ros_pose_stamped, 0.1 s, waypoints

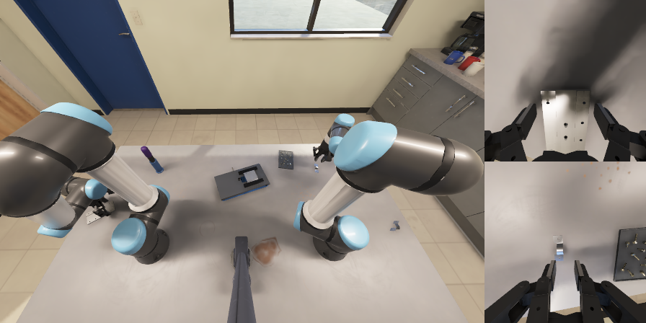R 496 -471 860, 0 2 -100, 25 97 2, 29. L 246 717 782, -1 -1 -100, -82 -57 1, 84. Camera -86 -1 1616, 60 -1 -80, -1 -100 0
right_pose: {position: {x: 0.4961, y: -0.4715, z: 0.8604}, orientation: {x: -0.126, y: -0.992, z: -0.009, w: 0.002}}
right_gripper: {position: 0.0291}
left_pose: {position: {x: 0.2463, y: 0.7168, z: 0.7816}, orientation: {x: 0.885, y: -0.466, z: 0.000, w: 0.006}}
left_gripper: {position: 0.0840}

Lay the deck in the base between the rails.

right_pose: {position: {x: 0.4969, y: -0.4845, z: 0.8594}, orientation: {x: -0.116, y: -0.993, z: -0.004, w: 0.001}}
left_pose: {position: {x: 0.2464, y: 0.7168, z: 0.7816}, orientation: {x: 0.885, y: -0.466, z: 0.000, w: 0.006}}
